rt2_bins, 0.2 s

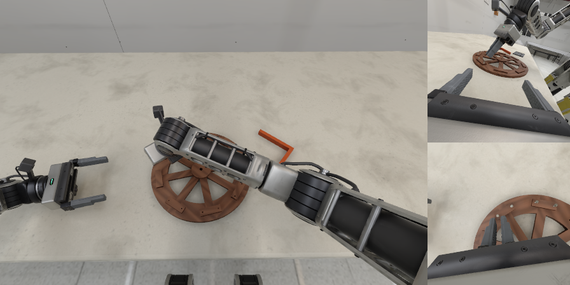R 443 147 61, 40 30 -87, 62 -78 1, 11. L 355 309 65, 27 -96 -11, -96 -27 0, 109. Base. Head 0 53. Camera 114 0 547, 60 0 -80, 0 -100 0

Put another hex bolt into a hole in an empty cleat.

0 123 110 132 114 117 148 230 128 128 128 128 128 128 3 128 128 128 128 128
